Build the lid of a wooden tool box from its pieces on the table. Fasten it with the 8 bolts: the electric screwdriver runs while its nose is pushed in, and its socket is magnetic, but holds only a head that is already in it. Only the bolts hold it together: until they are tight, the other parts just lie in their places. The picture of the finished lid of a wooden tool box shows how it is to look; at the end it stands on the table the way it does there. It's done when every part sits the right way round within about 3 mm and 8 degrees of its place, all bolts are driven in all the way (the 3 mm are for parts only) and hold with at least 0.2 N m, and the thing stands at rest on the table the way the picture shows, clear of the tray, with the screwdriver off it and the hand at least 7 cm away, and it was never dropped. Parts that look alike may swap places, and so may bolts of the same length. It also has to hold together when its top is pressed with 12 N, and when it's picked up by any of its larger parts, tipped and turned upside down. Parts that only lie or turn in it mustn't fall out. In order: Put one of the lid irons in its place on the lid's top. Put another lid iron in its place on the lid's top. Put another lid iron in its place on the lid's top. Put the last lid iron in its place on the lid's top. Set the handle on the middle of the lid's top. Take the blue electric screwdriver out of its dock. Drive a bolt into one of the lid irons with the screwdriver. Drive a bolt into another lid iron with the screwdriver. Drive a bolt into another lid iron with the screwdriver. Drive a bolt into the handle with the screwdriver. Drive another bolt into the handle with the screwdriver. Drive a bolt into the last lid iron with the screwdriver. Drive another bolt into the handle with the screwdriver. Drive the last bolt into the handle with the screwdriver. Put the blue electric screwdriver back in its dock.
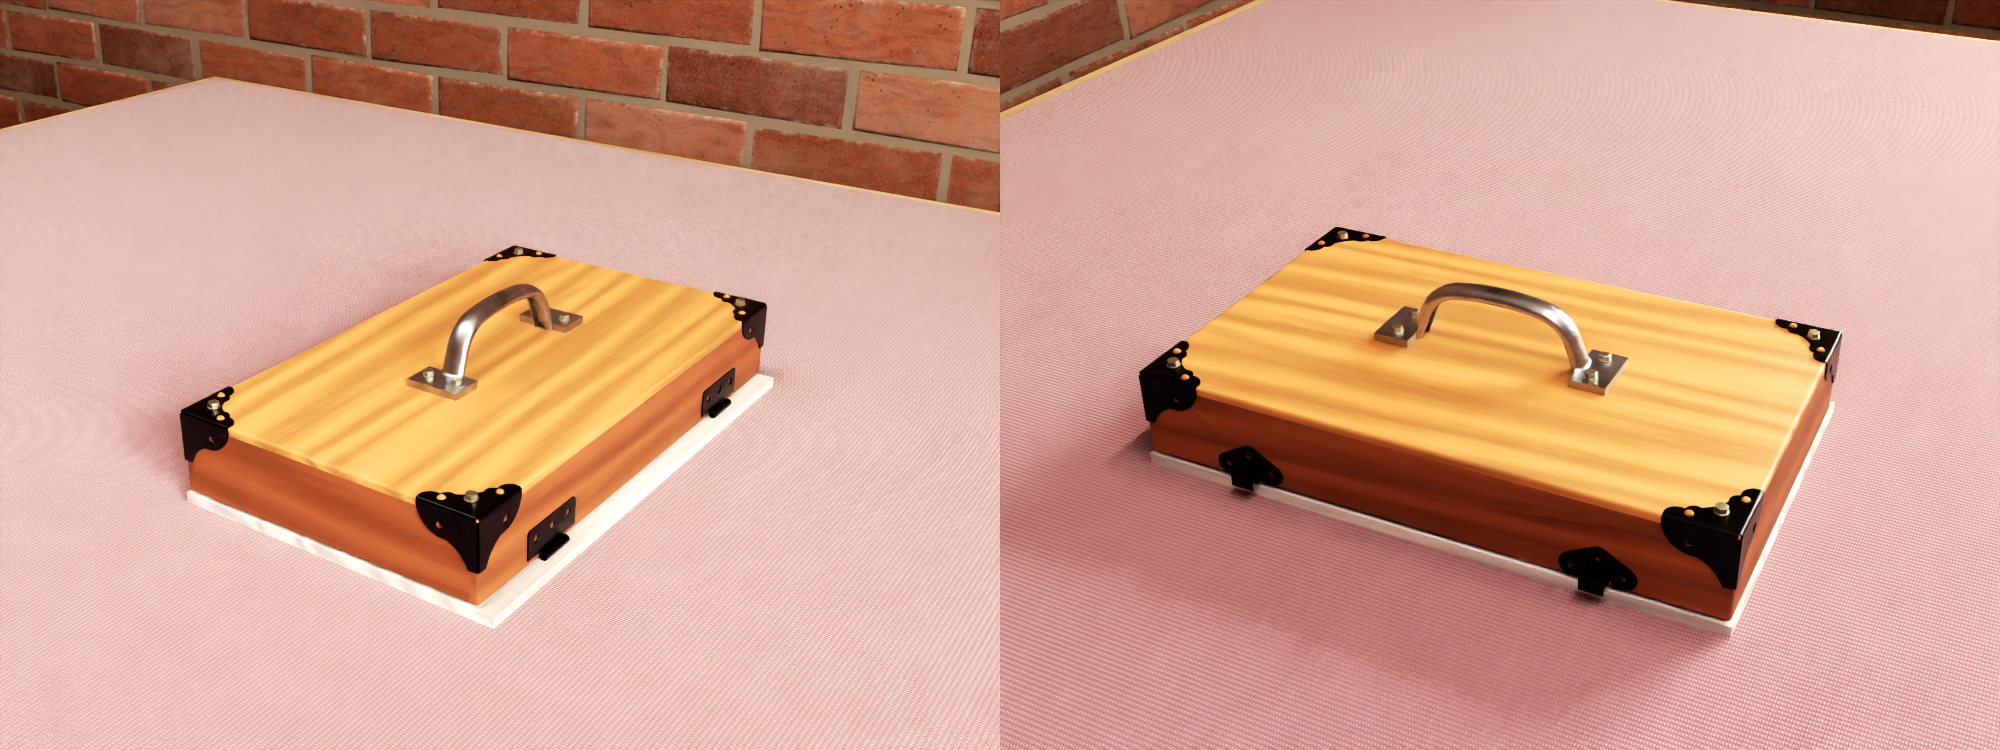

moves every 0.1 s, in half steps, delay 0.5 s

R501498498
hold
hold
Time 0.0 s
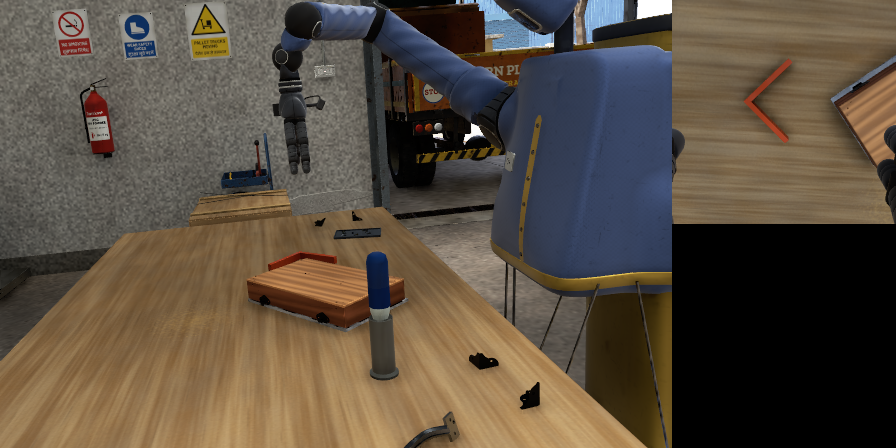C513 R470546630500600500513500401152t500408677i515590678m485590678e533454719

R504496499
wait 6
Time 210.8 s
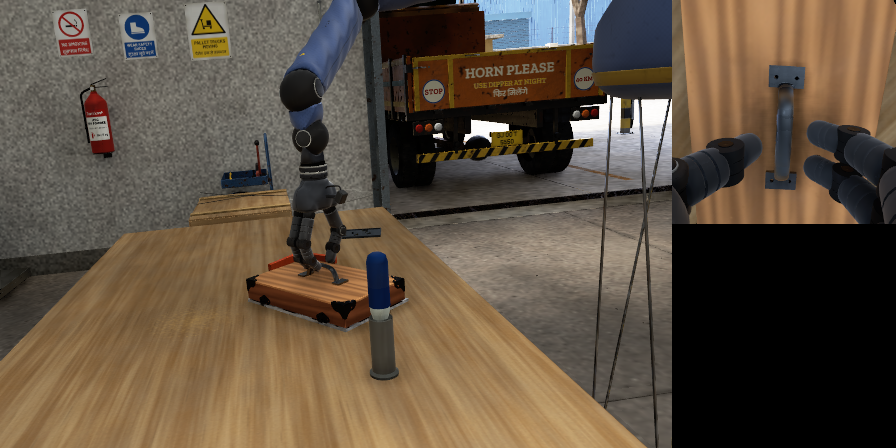C513 R484590559499600500430500429035t500470677i515528678m485528678e520444642

R483496481t500497500i500503500m500503500
R488494482t500490500i500510500m500510500
R493496487t500485500i500515500m500515500
R496498493t500477500i500523500m500523500
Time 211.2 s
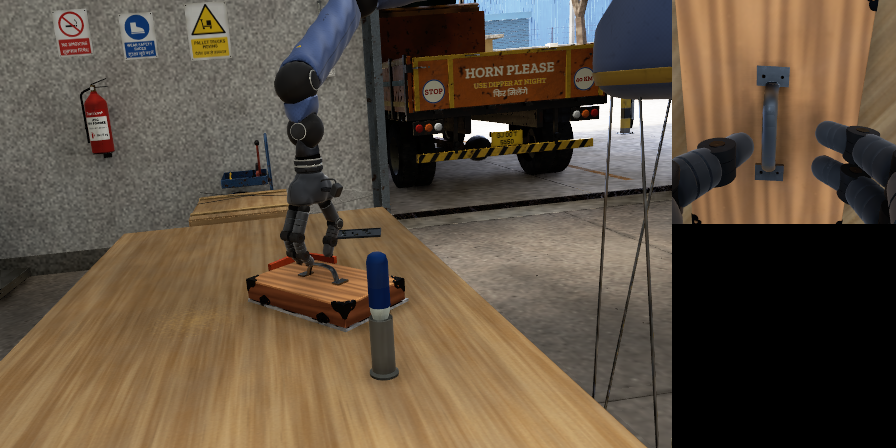C513 R481587556500600500430500429049t500464677i515535678m485535678e519443640

hold
hold
hold
hold
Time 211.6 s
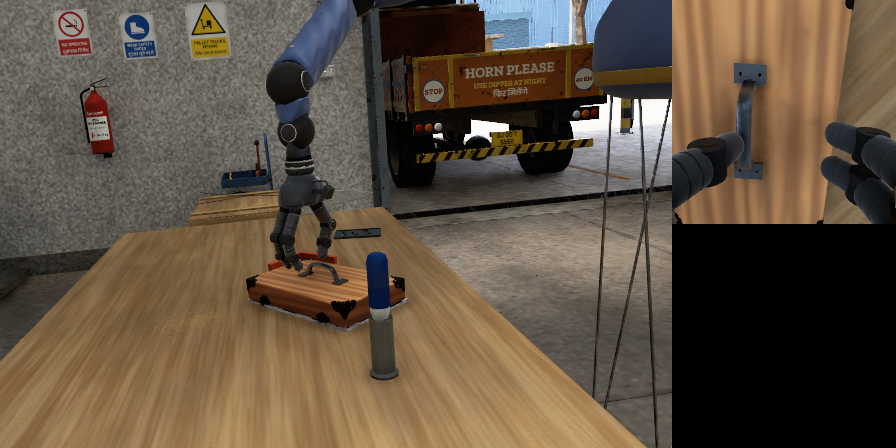C513 R477587552500600500430500428064t500456677i515542678m485542678e517443635

R502496500
hold
hold
hold
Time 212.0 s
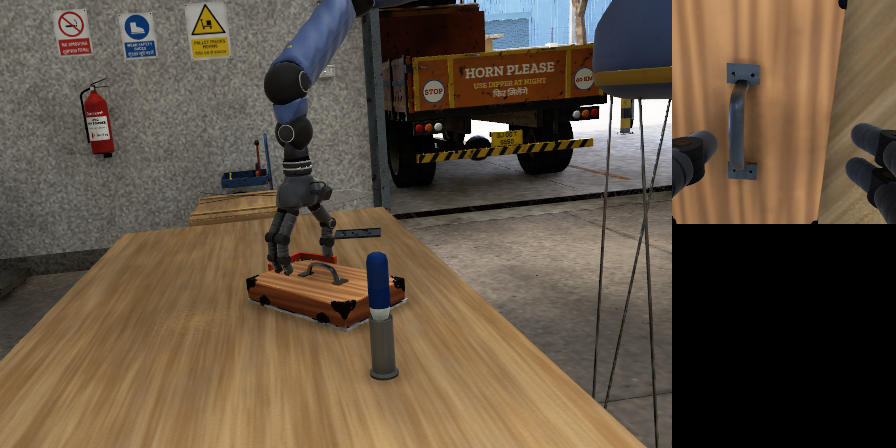C513 R476587551500600500430500428108t500434677i515564679m485564679e516443634

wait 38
Rt500499500i500502500m500502500
Rt500492501i500508501m500508501
Rt500486502i500513501m500513501
Rt500482501i500515501m500516501
Rt500485499i500517499m500517499
Rt500490499i500513499m500513499
Rt500492498
Rt500496499
hold
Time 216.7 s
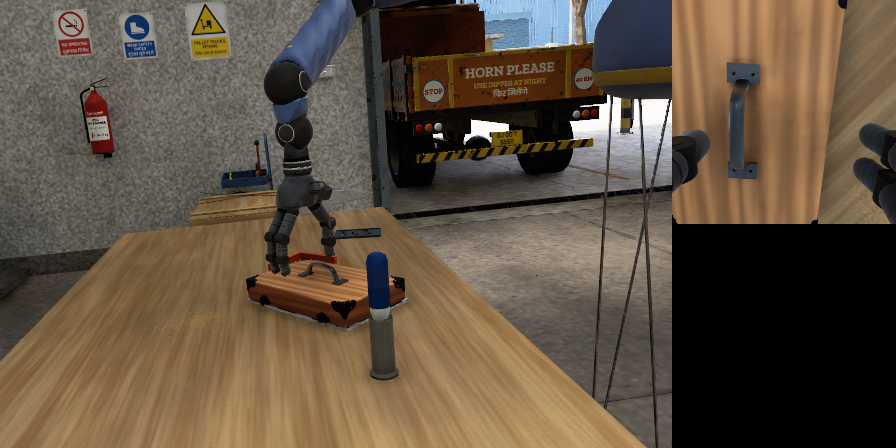C513 R476587551500600500430500428124t500426678i515573679m485572679e516443634

hold
hold
R503496497t500505500i500495500m500495500
R506488492t500512500i500488500m500488500
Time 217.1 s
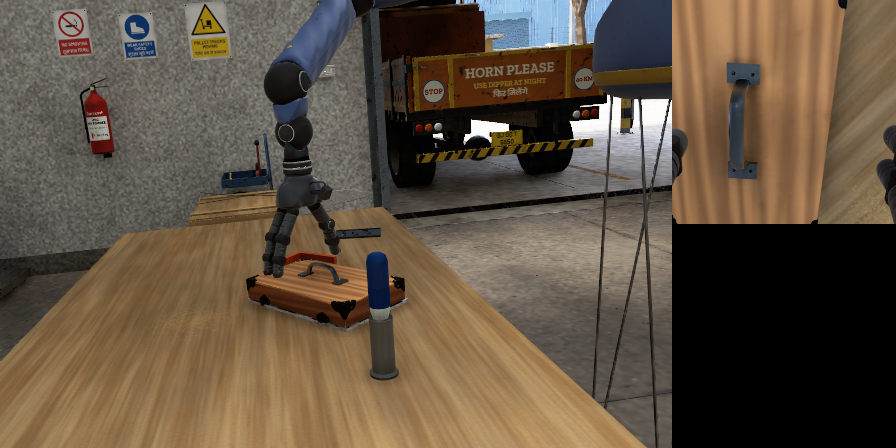C513 R476587551500600500430500428152t500409677i515590678m485590678e516443634

R509478484t500512500
R515462466t500511500i500490499m500490499
R523448448t500508500i500490499m500490499
R529438423500498500500t500506500i500490500m500490500e481474455
R536434406502496500500t500505500i500489500m500489500
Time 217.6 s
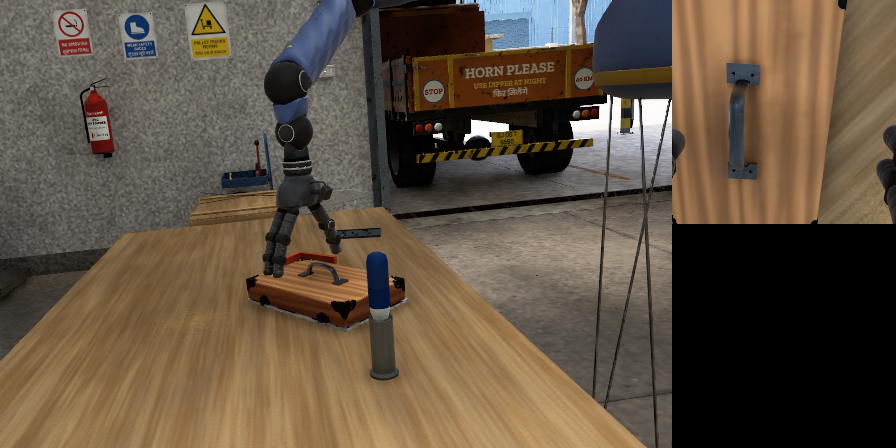C513 R476587551500600500430500428152t500410677i515588679m485588679e516443634

R540436390t500506500i500488500m500488500
R544444387500498498500t500507500i500489500m500489500e475484420
R547448384500496498500t500508500i500489500m500489500
R549452382500496500500t500508500i500488500m500488500e478484406
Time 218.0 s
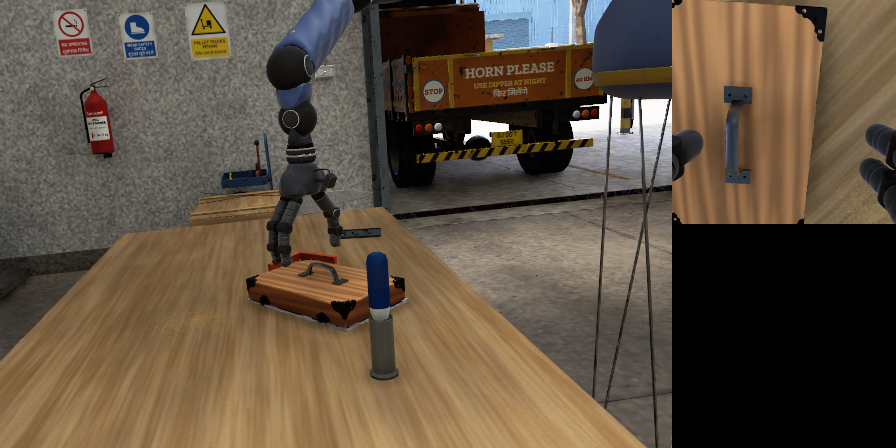C513 R479579543499600500430499428126t500424677i515573678m485573678e515441632

R548458380t500508500i500488500m500488500
R546458380500498500500t500509500i500488495m500488495
R543464385500496500500t500509500i500488489m500488489e489490400
R539470394t500509500i500487483m500487483
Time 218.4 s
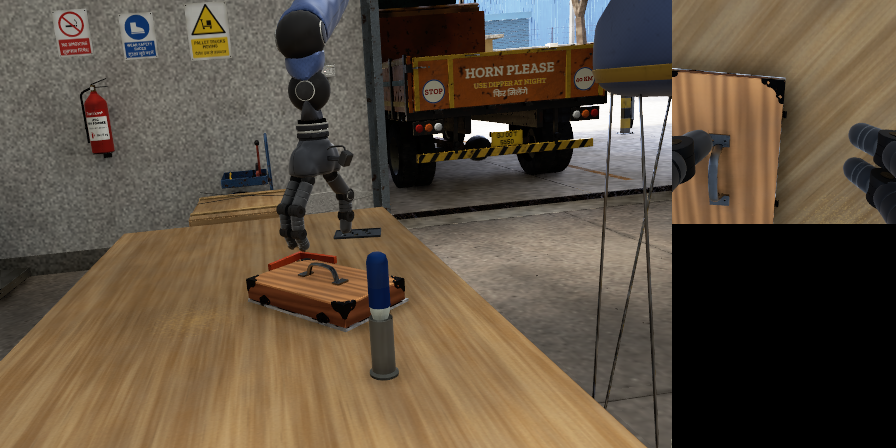C513 R488566520500600500432500427106t500432677i515560678m485560678e510435617

R535478410500498500500t500509499i500491486m500491486
R531490431t500511493i500497493m500497493e500504436
R522492454t500512488i500499498m500499498
R515494474t500512484
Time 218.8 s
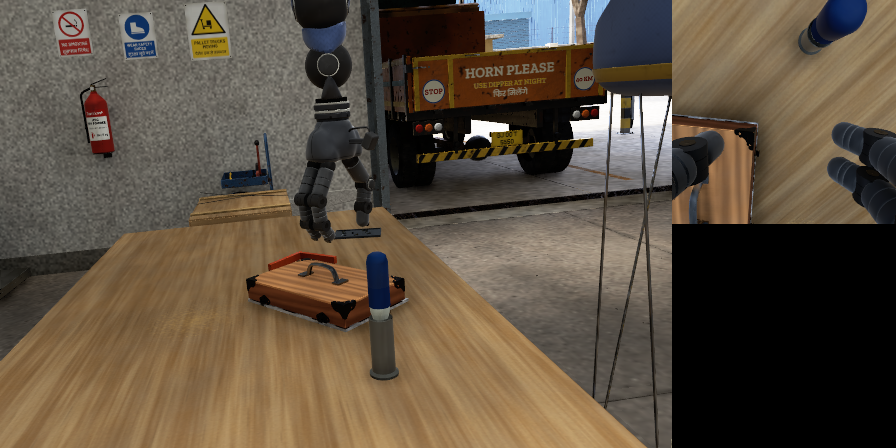C513 R498557494500600500434500425081t500442677i515545676m485545676e506432596

R507496486t500510493i500498499m500498499
Rt500508502i500493498m500493498
Rt500511503i500489496m500489496
Rt500513497i500488495m500488495
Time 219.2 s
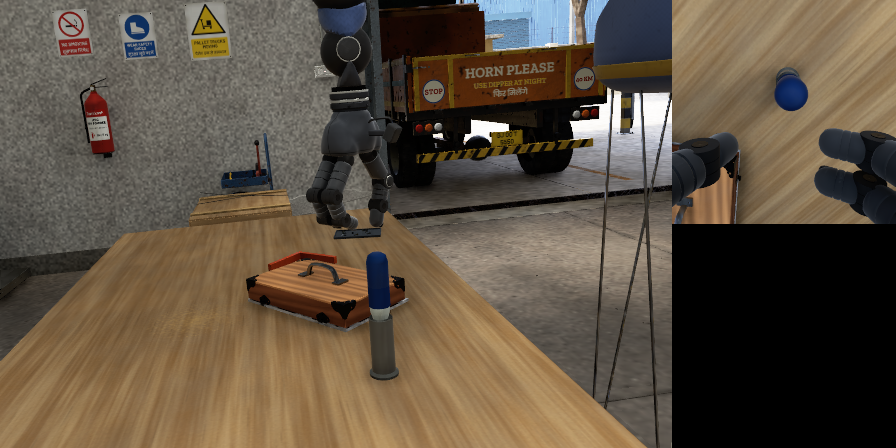C513 R504554476500600501435500424057t500454674i515534661m485534661e505430578

Rt500493498i500505501m500505501
Rt500492494
hold
hold
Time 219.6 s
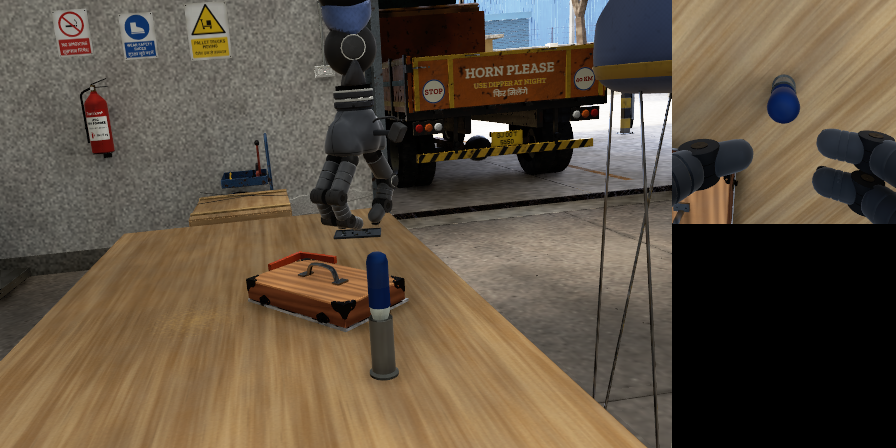C513 R505554474500600500435500424041t500467665i515530659m485530659e506430575

hold
hold
hold
hold
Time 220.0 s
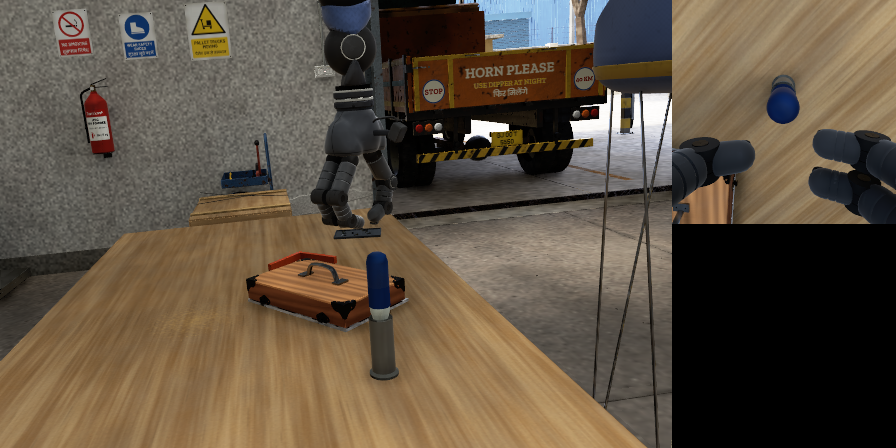C513 R505554474500600500435500424042t500466661i515531659m485531659e506430575

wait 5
R504498499
R507502496
R513508493
R518514490
R522518487
R520522487
R516528490
R511534493
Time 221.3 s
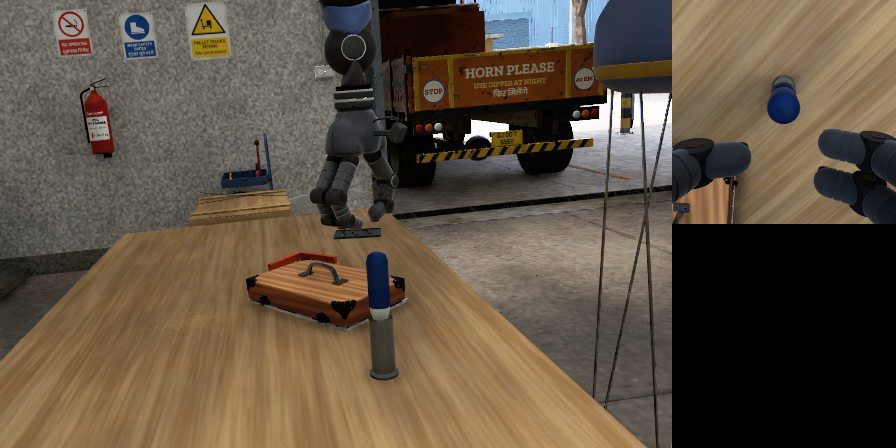C513 R506554474500600500435500424046t500465659i515533660m485533660e506431574

R508540498
R506546501e503528493
R504548499
R501552498
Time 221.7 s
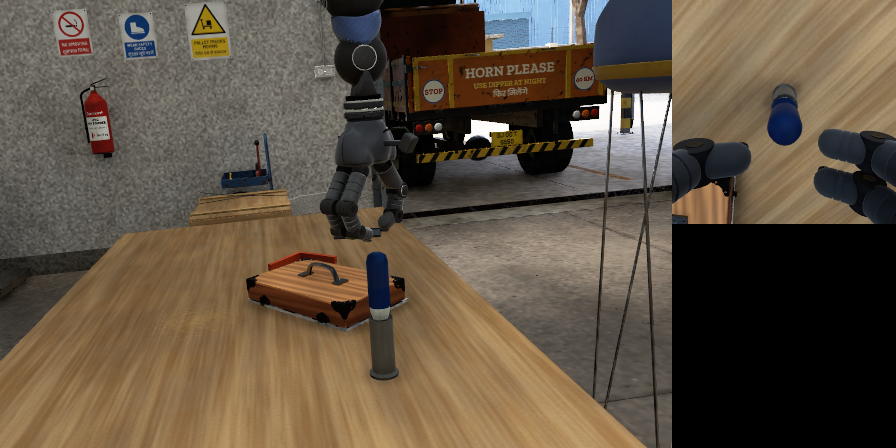C513 R509558472500600500435500424046t500465659i515533660m485533660e506434572

R502558500
R502556500
R502552500e504534493
R504540499
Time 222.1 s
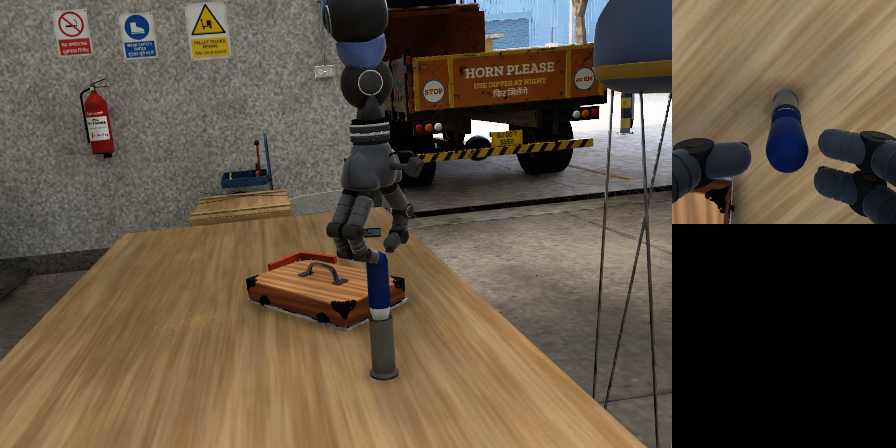C513 R510568471500600501435500424046t500465659i515533660m485533660e506440570

R506530499
R504520499
R502512500
hold
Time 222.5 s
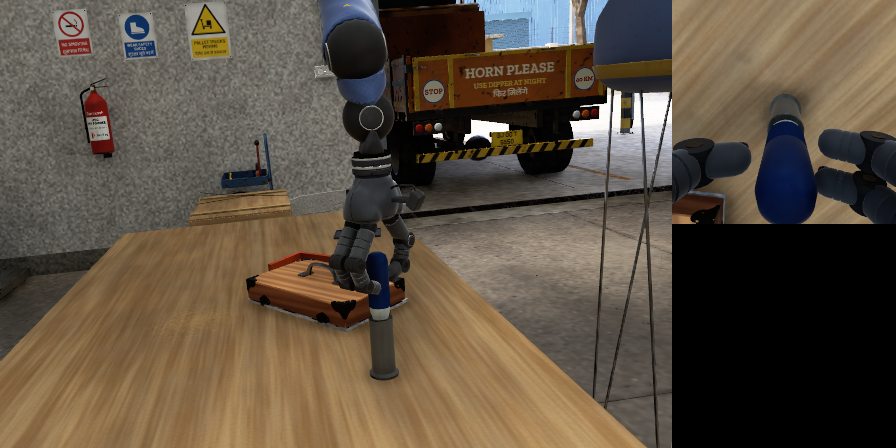C513 R510580471500600501435501424046t500465659i515533660m485533660e507448568

hold
hold
hold
hold
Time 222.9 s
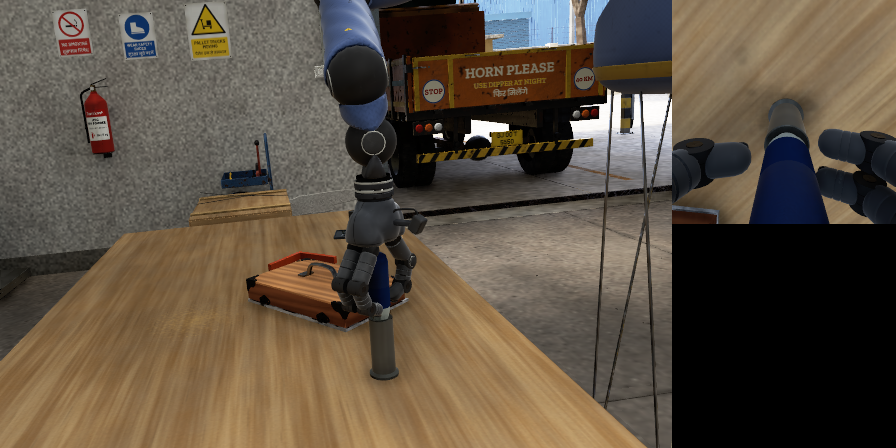C513 R510588471500600500435500424046t500465659i515533660m485533660e508452566

R502500500
R502504500
R502506500
R502506500
R502506500
R503506497
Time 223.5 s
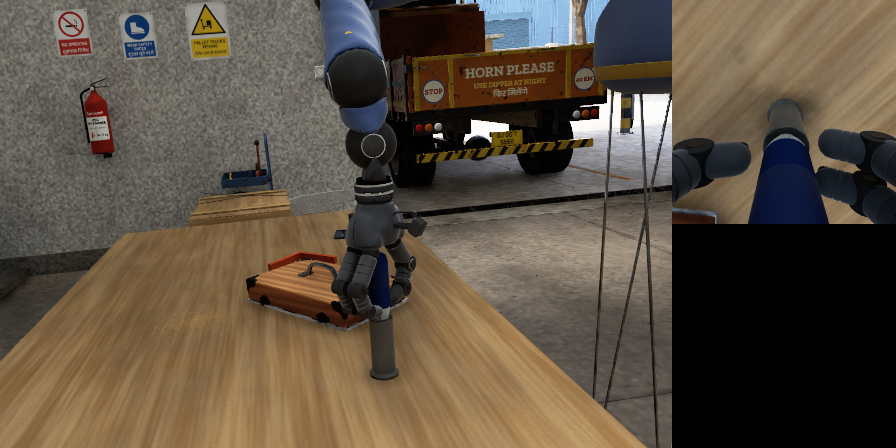C513 R510589471500600500435500424046t500465659i515533660m485533660e508453567

hold
R502498500
hold
hold
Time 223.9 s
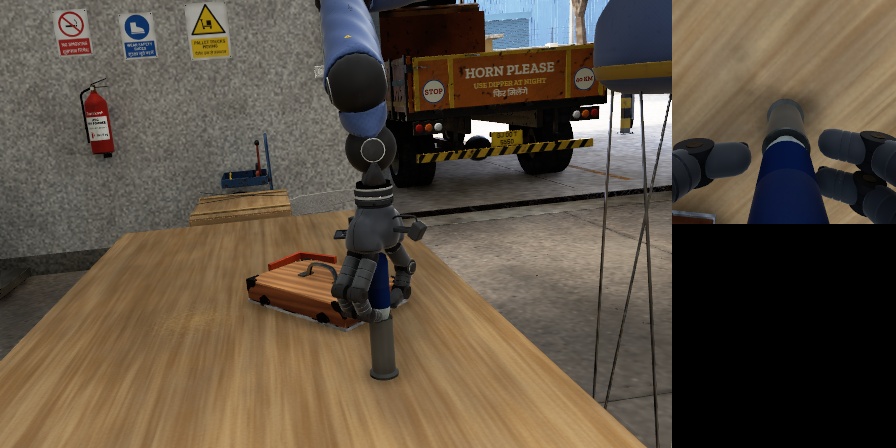C513 R510590471500600500435500424046t500465659i515533660m485533660e508454566

hold
Rt500499501
Rt500503499i500497499m500497499
Rt500509497i500492498m500492498
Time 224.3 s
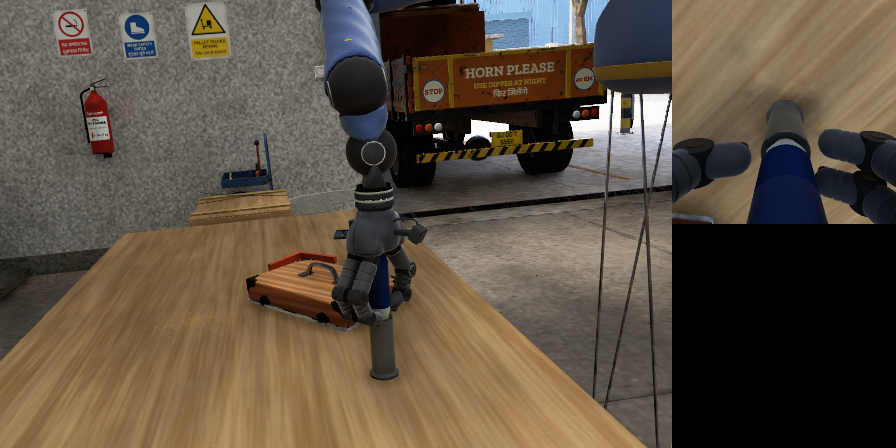C513 R510591471500600500435500424046t500465659i515533660m485533660e508455566

Rt500516494i500487496m500487496
Rt500515494i500487496m500487496
Rt500495502i500504502m500504502
Rt500494503i500505503m500504503
Rt500493504i500506504m500505504
Rt500503500i500496500m500496500
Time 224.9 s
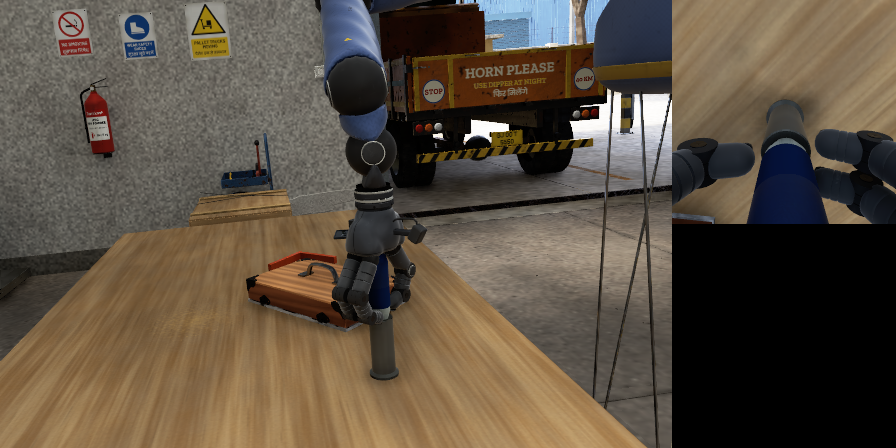C513 R510591471500600500435500424036t500470657i515529659m485529659e508455566

Rt500511496i500489497m500490497
Rt500515493i500485494m500486494
Rt500512495i500489496m500489496
Rt500511496i500491497m500490496
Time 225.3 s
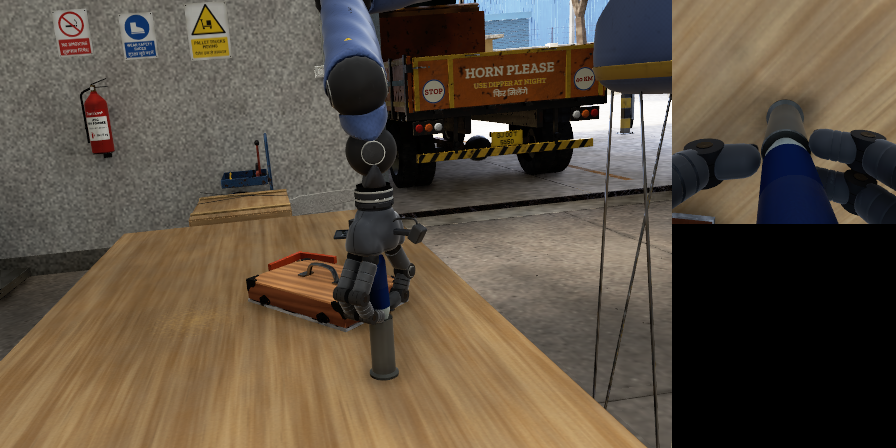C513 R510591471500600500435500424034t500471658i515527659m485527659e508455566

hold
Rt500511495i500490497m500489496
R502494500t500512495i500490496
Rt500513493i500489495m500487495
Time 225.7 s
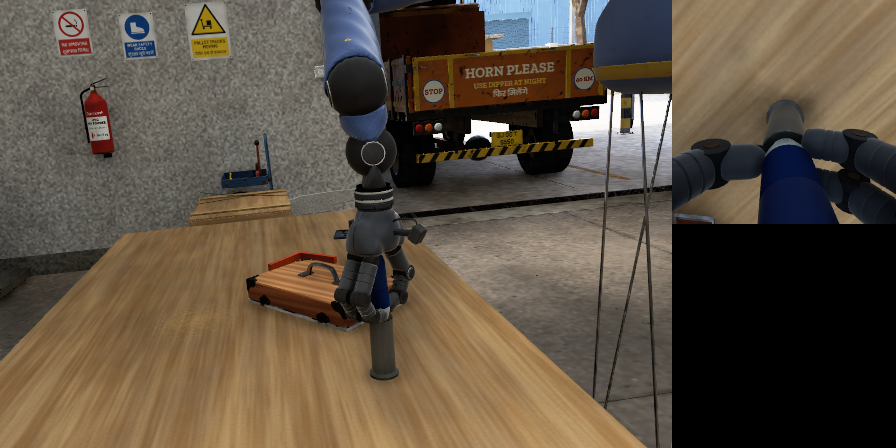C513 R510591471500600500435500424022t500477656i515521658m485522659e508455566

Rt500515493i500487495m500486494
hold
hold
Ri500487494m500486494
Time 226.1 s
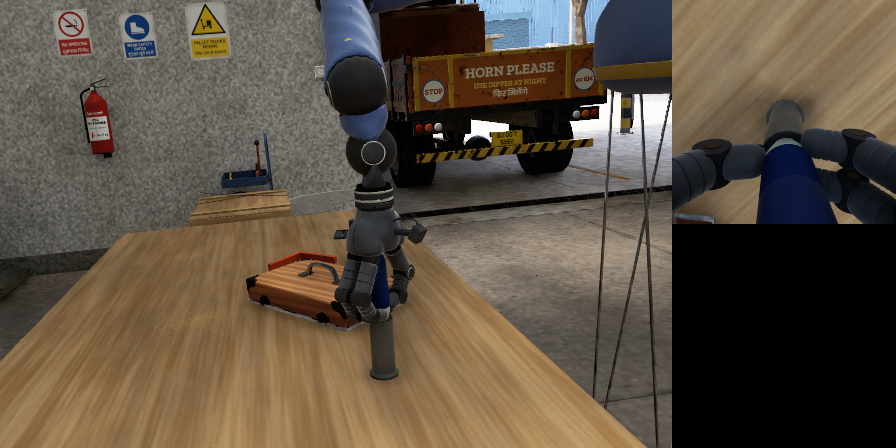C513 R510591471500600500435500424022t500477657i515521659m485522659e508455566

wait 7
R502490500
R502484500
R501476498
R503466497
R503452497
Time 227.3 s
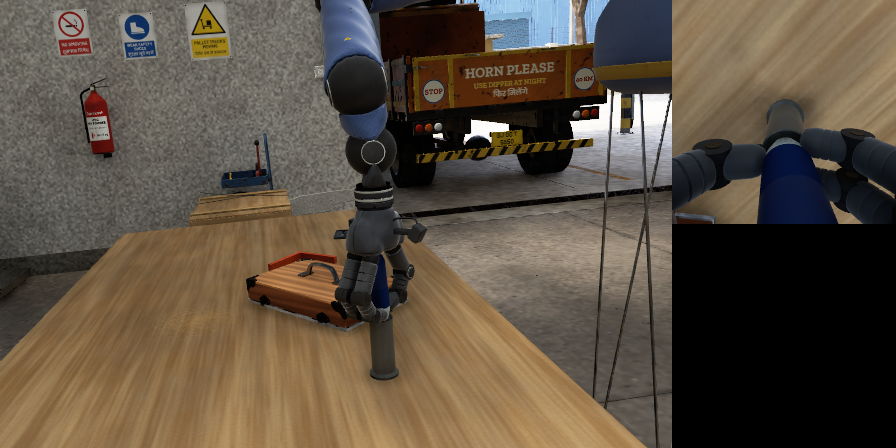C513 R510591471500600500435500424021t500477657i515520659m485521660e508454566

R504438499
R501426498t500515492e494458508
R504424499
R502424500
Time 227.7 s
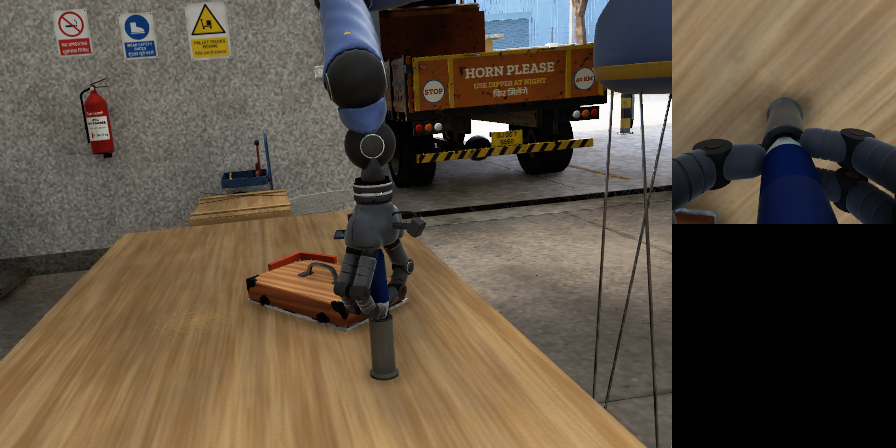C513 R510588471500600500435500424021t500477657i515520659m485521660e508453567

R502430500e497460507
R501444498
R504466499
R504488501
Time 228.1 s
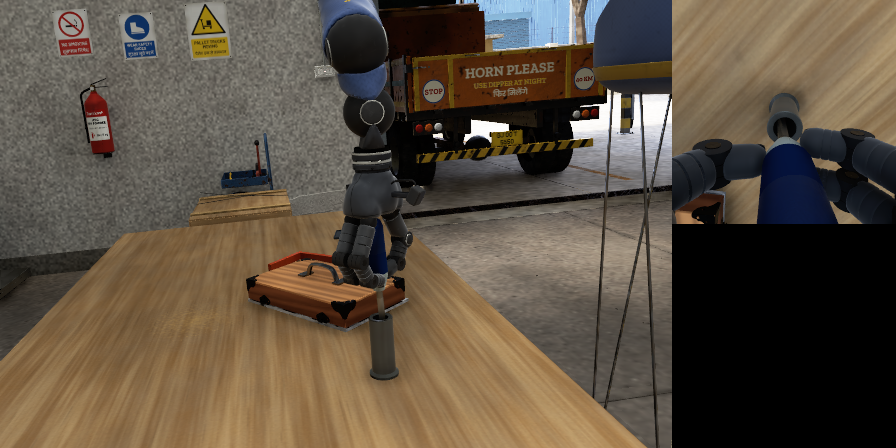C513 R510575471499600500435499424021t500477657i515520659m485521660e507446569

hold
R501494498
Rm500486493
hold
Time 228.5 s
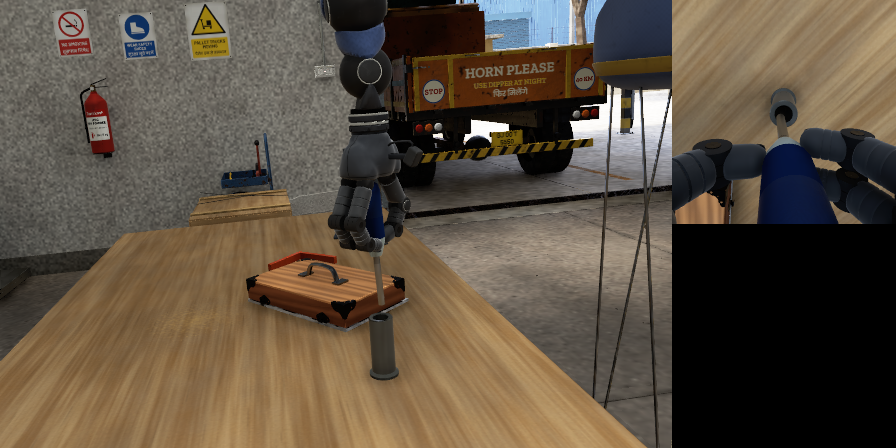C513 R510562471500600500435500424021t500477657i515520659m485521660e506437571

hold
hold
hold
hold
hold
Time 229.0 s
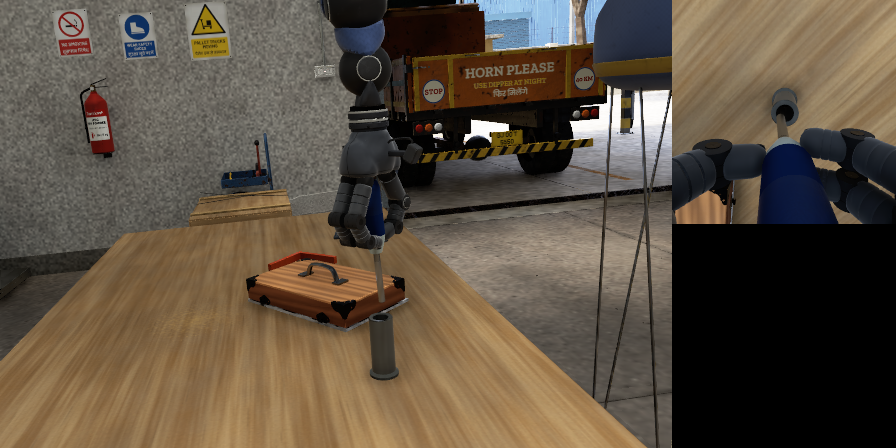C513 R510561471500600500435500424021t500477657i515520659m485521660e506437571

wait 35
R501492504
R496486511
R489476525
R481470541
R472466558
R469466569e500478572
R466472574499500502500
R468478573e505484575
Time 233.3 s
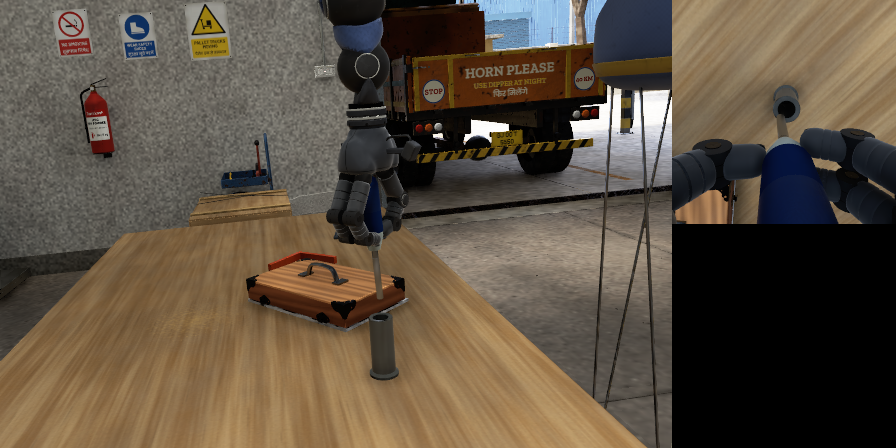C513 R509560473500600500435500424021t500477657i515520659m485521660e506436572

R466480574
R465484572
R466490574e510494570
R464486574500500502500
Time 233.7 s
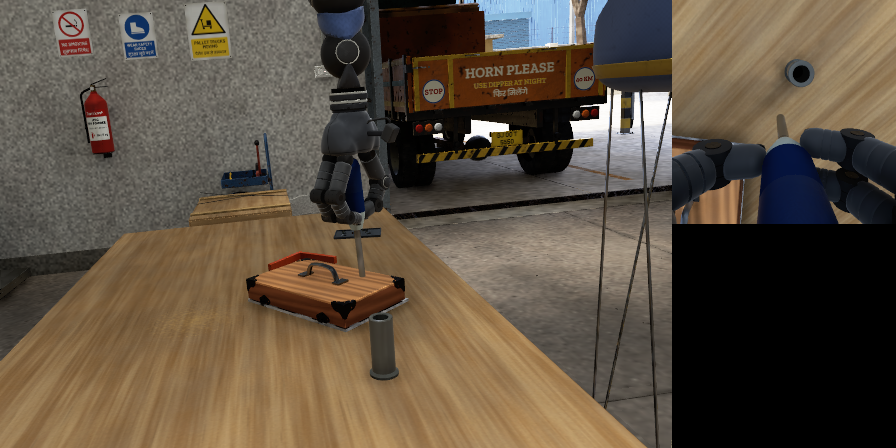C513 R502554486499600500435499424021t500477657i515520659m485521660e506432585

R464488576
R464486574499500502500e516492568
R468492573
R468494573
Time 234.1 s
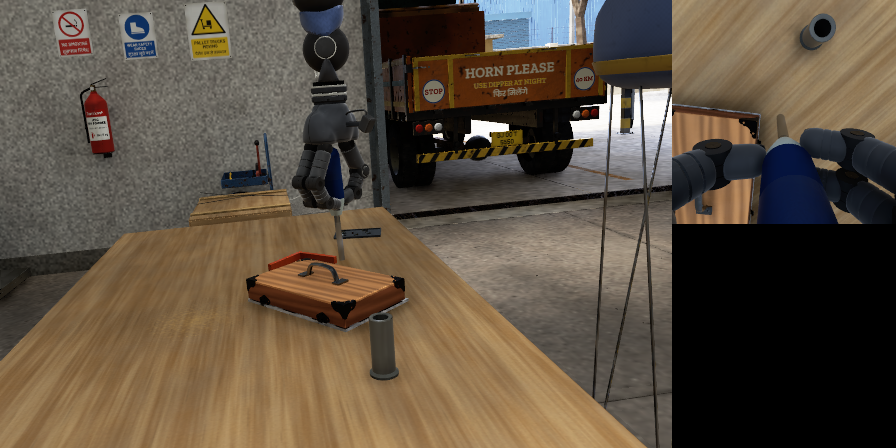C513 R494551502499600499435498424021t500477657i515520659m485521660e507429601

R468498575500500502500e520500559
R464494576
R464494574
R466498574500500502500
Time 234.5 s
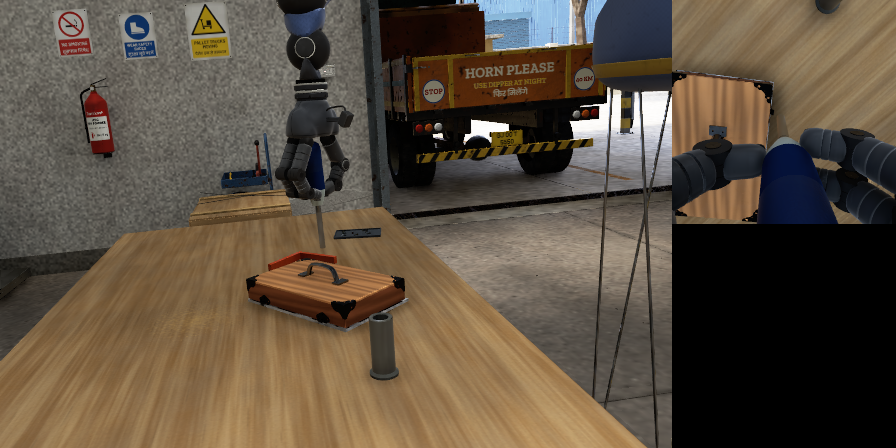C513 R486549519498600498435497424021t500477657i515520659m485521660e510427617

R463494572e522496552
R464496574499502502500
R466496574
R466494574500500502500e522498542
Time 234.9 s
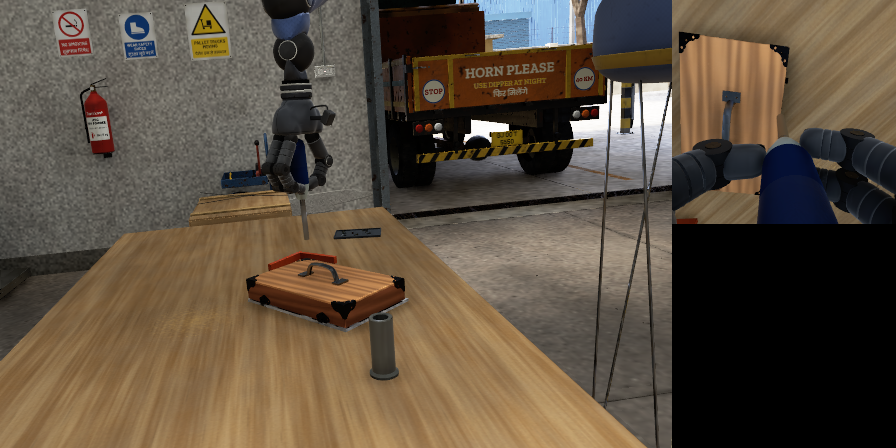C513 R478550535497600498435496424021t500477657i515520659m485521660e514425630

R466500574500500502500
R467500571500500502500
R468498567e517500531
R477504559500500502500
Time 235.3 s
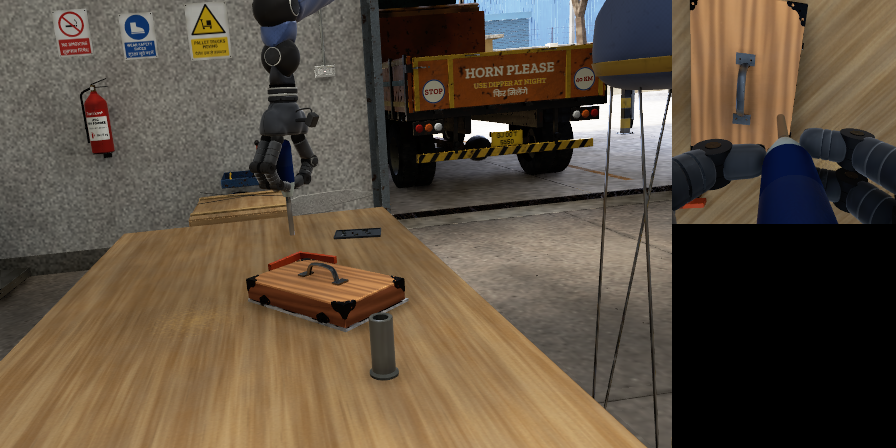C513 R469550551496600497435495425021t500477657i515520659m485521660e519426642

R483502541
R490500527
R497496513
hold
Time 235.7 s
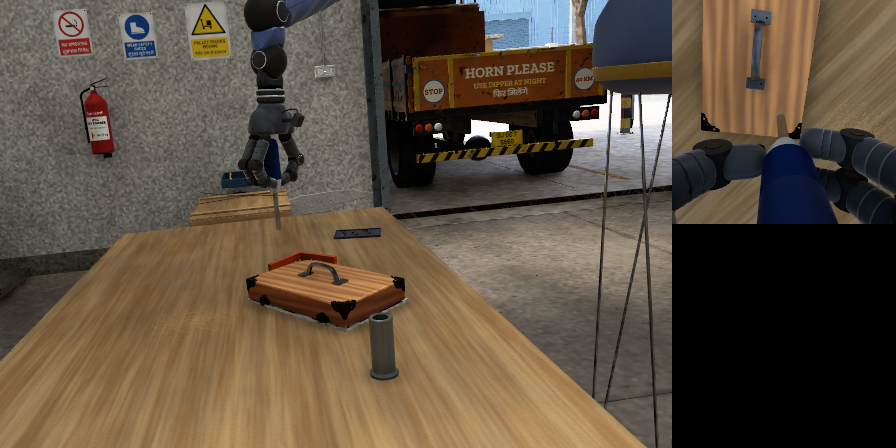C513 R461551567495600497435494424021t500477657i515520659m485521660e524426651

hold
hold
hold
B500499497
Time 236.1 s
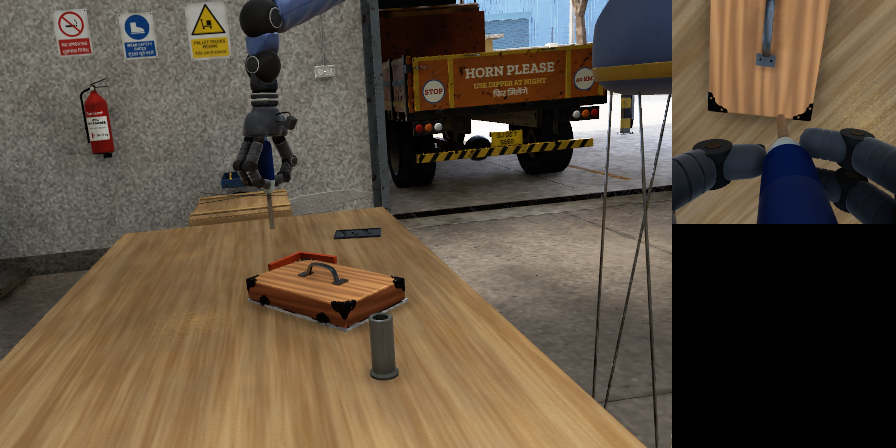C513 R457552576495600496435494424021t500477657i515520659m485521660e527426656

B500497488
B500494475
B500491461
R503496503 B500487448
B499485437
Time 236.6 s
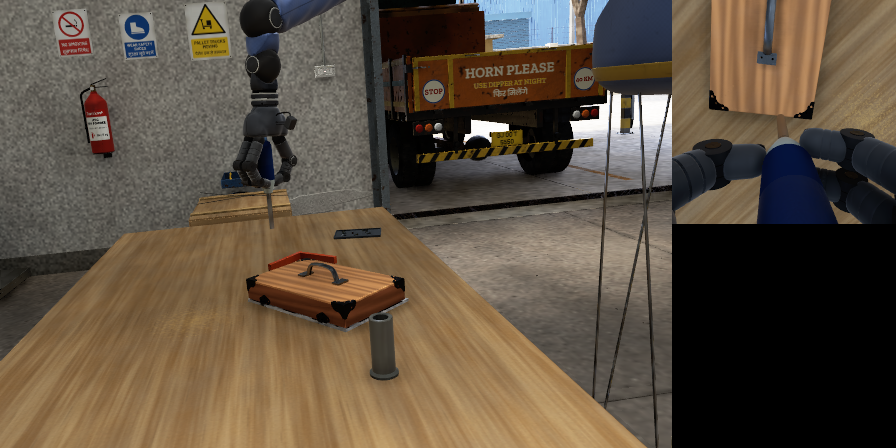C513 R457552576494600497435494424021t500477657i515520659m485521660e527426656

B499483431
B499482428
B499482426
B499483428
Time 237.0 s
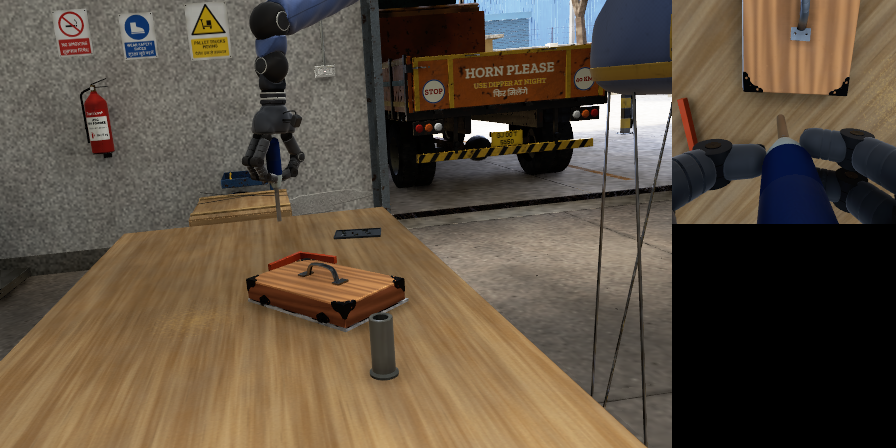C513 R461552599494600498428494431021t500477657i515520659m485521660e536426669

B499484433
B499486442
B500489454
B500492467
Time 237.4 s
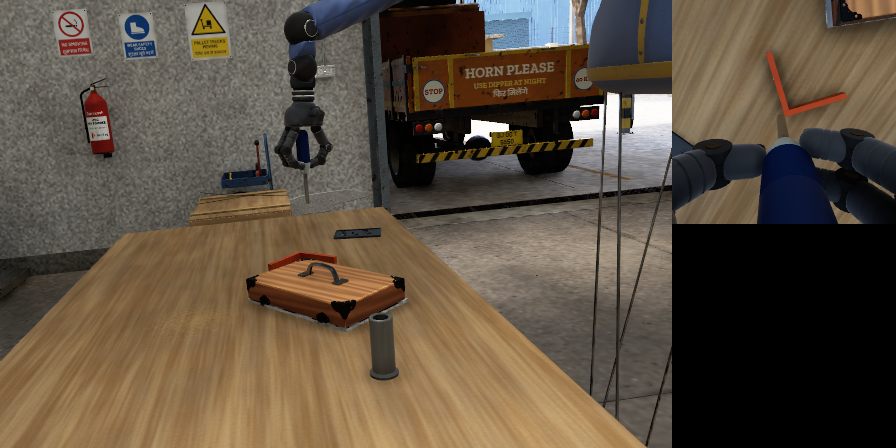C513 R477552652494600498415494447021t500477657i515520659m485521660e564426703

B500495481
Rm500486493
hold
R501494498500500500500
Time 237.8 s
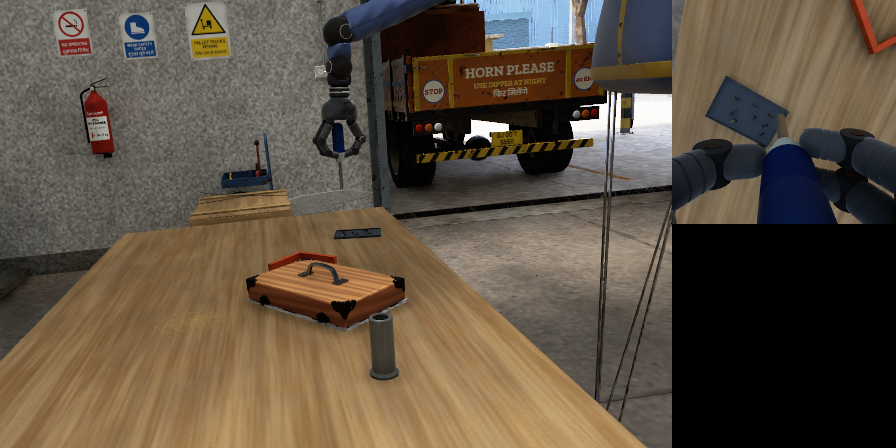C513 R501552694493600499407494464021t500477657i515520659m485521660e597426730

hold
hold
hold
hold
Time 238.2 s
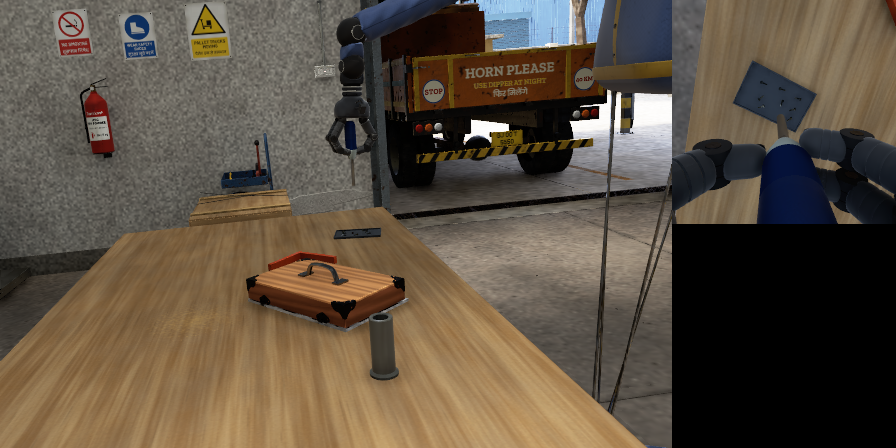C513 R508552704493600500405494468021t500477657i515520659m485521660e609426737

Ri500488495
hold
hold
hold
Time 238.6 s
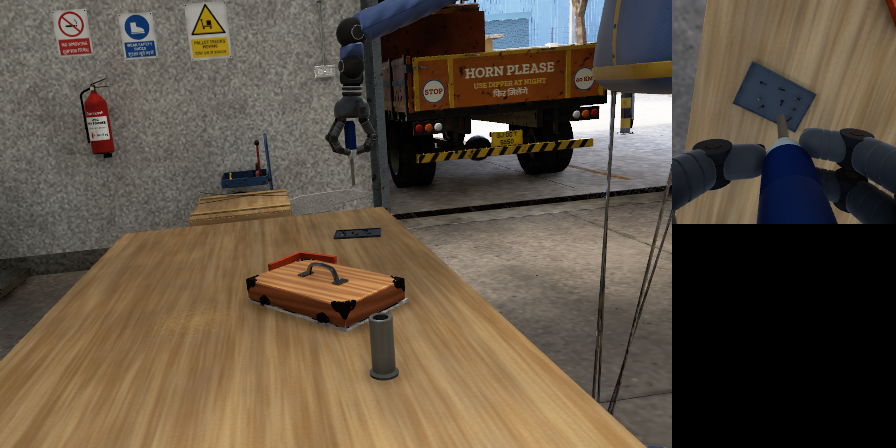C513 R508552704493600499405494468021t500477657i515520659m485521660e609426737

Ri500488494
R504496499500502500500
R506498501500512500500t500515493
R509504502500528500500
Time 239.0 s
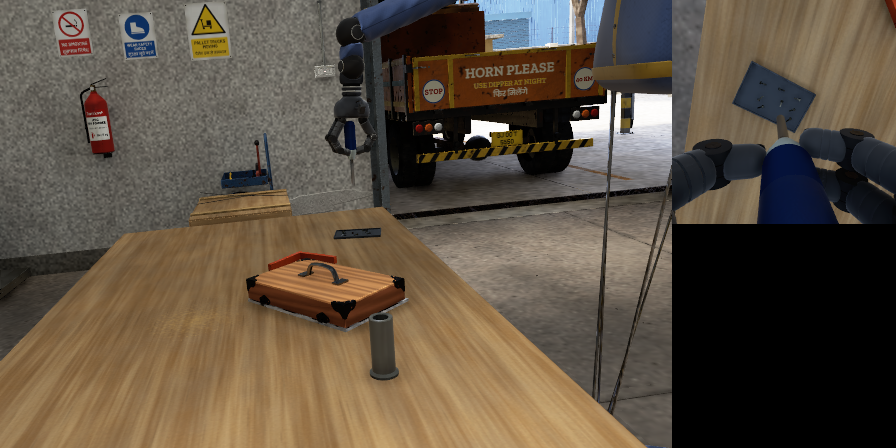C513 R508552704493600499405494468021t500477657i515520660m485521660e609426737

R514512507500548500500
R517518512500568498500
R520524514500580498500e500524500
R519530512502584500500
R518532508502578501500
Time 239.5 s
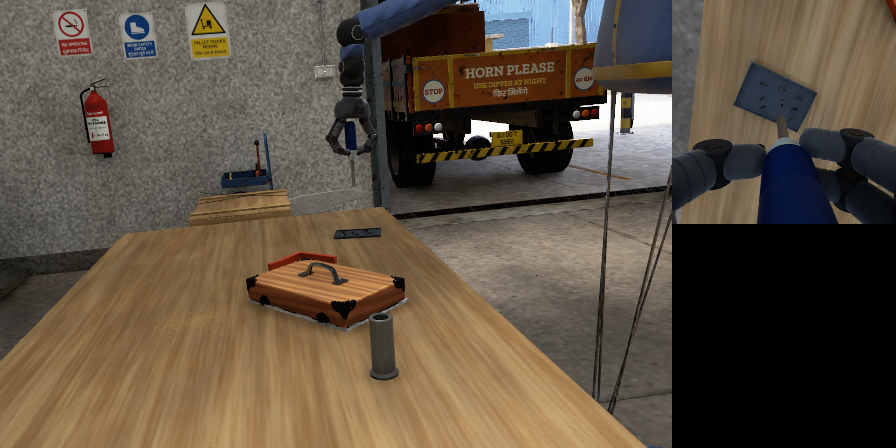C513 R508553704494600500404494474021t500477658i515520660m485521660e609427737

R517534504500566502500e498528499
R511524504500548502500t500515492
R506514501500530502500
R504504499
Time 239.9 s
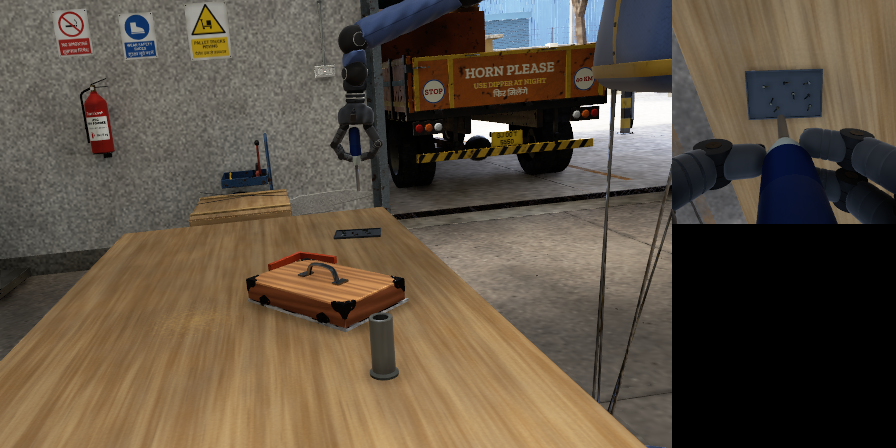C513 R512558707496600502404495526021t500477658i515520660m485521660e610431738

R504498499502504500500
hold
hold
hold
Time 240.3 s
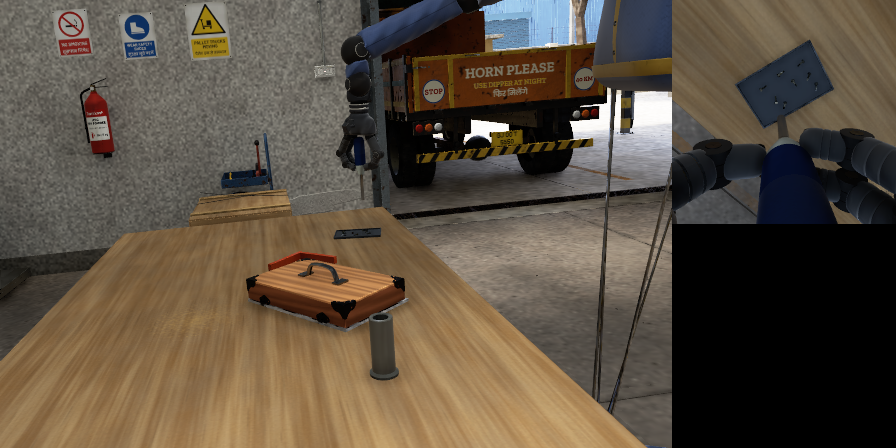C513 R514566709497600505424494564021t500477658i515520660m485521660e611436738

hold
hold
hold
hold
